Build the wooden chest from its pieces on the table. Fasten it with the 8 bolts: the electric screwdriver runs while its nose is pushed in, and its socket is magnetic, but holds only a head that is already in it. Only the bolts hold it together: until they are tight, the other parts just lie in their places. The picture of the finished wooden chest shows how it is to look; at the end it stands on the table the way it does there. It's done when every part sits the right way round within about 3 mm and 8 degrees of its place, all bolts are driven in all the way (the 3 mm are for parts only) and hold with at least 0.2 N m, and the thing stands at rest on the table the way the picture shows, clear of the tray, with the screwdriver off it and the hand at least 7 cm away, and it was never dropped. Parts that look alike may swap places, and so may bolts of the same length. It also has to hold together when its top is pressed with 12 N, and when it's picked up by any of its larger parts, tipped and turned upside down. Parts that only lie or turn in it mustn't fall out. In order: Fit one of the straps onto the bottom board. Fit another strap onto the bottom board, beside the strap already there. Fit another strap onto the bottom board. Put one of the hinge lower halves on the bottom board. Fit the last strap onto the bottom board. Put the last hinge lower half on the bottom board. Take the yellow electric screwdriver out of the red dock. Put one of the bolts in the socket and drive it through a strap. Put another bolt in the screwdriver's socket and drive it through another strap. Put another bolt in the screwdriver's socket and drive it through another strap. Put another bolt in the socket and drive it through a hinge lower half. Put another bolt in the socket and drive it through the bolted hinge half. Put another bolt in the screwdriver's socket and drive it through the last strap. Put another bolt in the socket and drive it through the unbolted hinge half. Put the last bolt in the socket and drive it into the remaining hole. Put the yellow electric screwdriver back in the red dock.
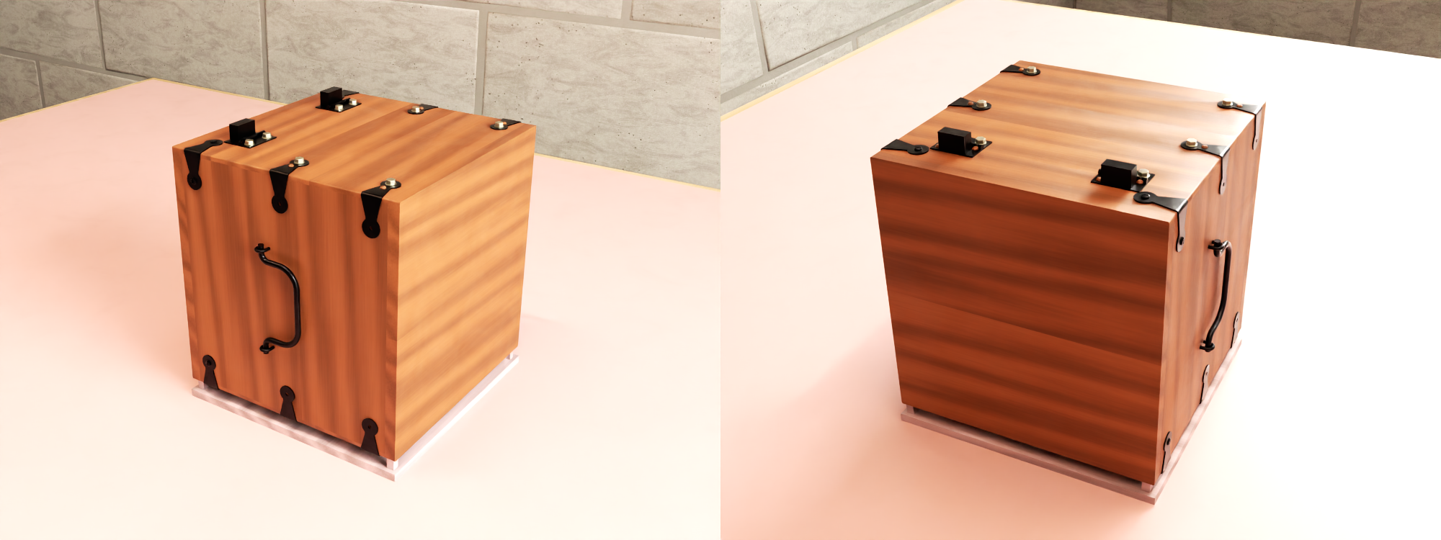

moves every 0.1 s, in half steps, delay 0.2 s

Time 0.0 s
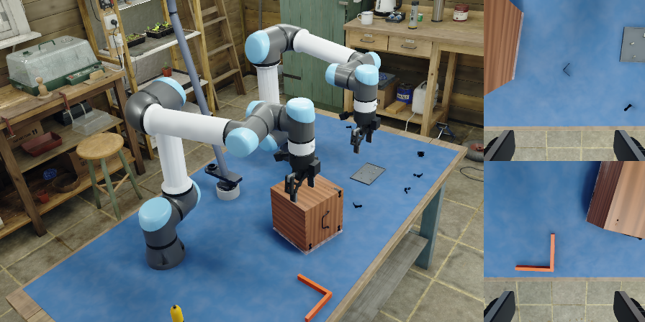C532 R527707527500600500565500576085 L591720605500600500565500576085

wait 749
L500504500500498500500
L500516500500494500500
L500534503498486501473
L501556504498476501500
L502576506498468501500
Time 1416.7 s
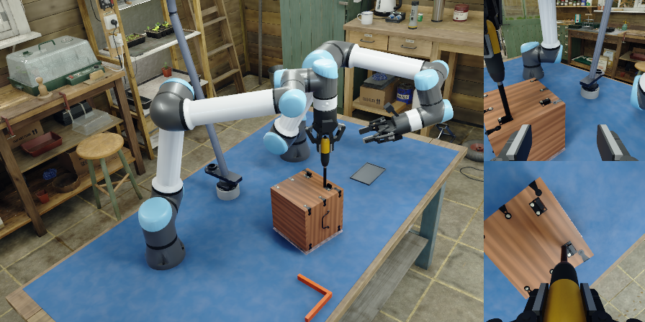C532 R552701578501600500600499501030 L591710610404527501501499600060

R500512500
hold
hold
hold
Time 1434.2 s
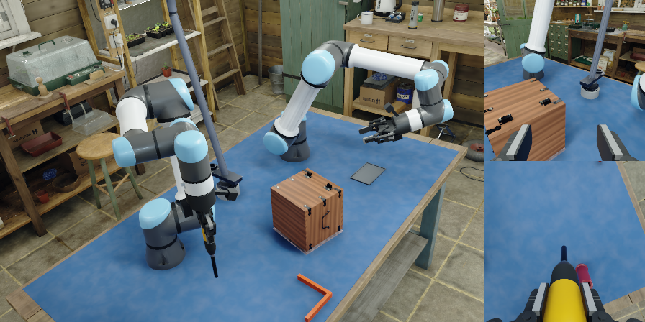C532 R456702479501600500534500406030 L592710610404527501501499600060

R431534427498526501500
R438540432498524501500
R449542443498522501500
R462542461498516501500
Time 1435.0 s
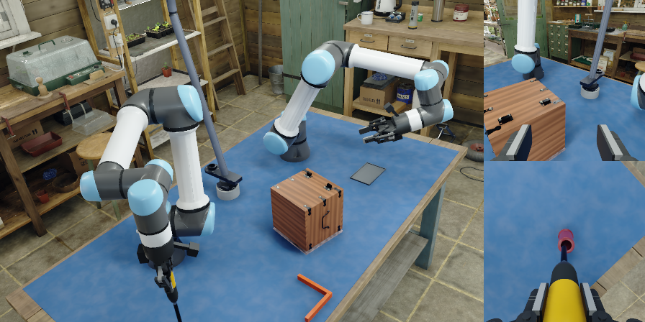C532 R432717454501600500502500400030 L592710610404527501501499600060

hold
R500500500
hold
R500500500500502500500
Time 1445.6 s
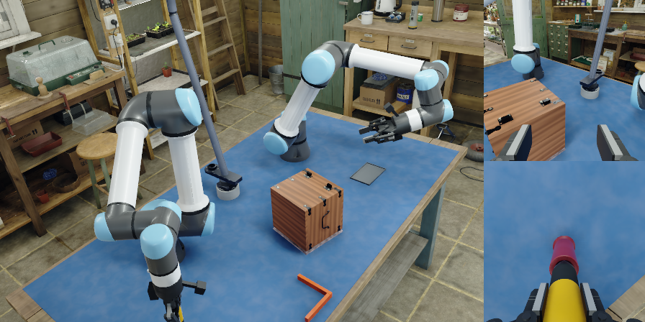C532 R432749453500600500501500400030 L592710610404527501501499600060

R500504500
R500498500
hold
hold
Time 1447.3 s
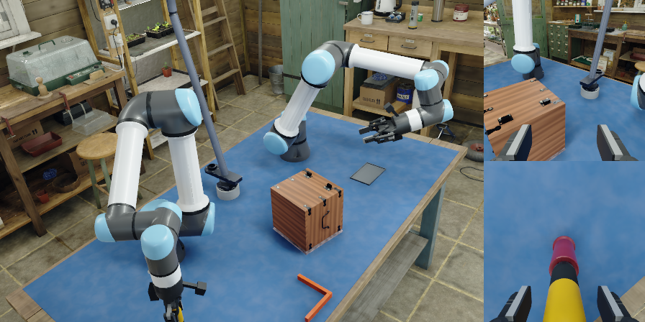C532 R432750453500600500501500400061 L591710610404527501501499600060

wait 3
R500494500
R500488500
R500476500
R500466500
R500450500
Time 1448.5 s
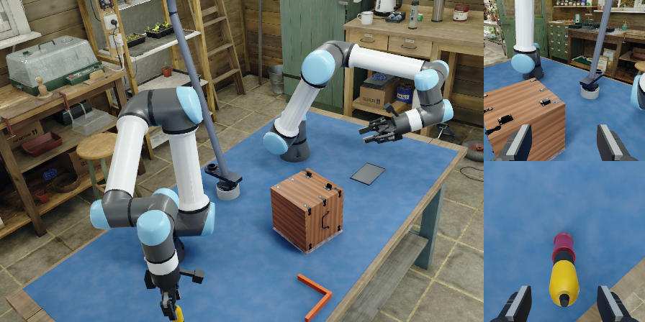C532 R432736453500600499501499400061 L592710610404527502501499600060

R500442500
R501458502
R501474502
R500488500
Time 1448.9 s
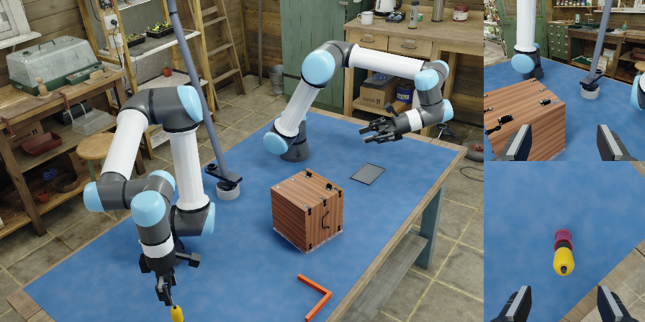C532 R432722453500600499501499400061 L592710610404527502501499600060

hold
hold
R500500500
hold
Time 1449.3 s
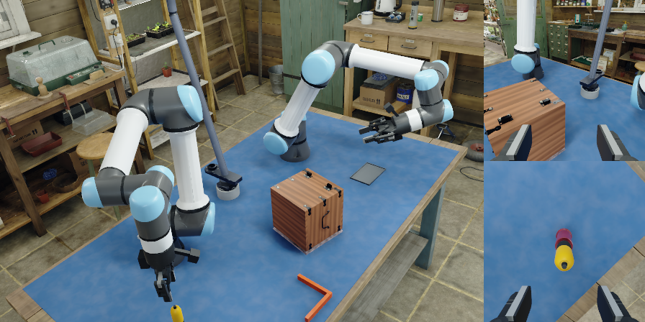C532 R432720453500600500501500400061 L592710610404527501501499600060

hold
hold
hold
hold
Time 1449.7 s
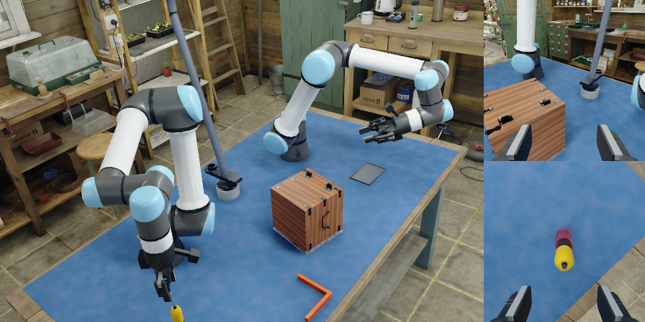C532 R432720453500600500501500400061 L592710610404527501501499600060

hold
hold
hold
hold
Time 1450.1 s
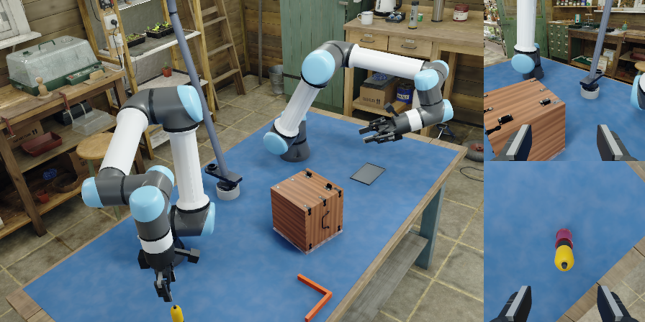C532 R432720453500600500501500400061 L592710610404527501501499600060

done
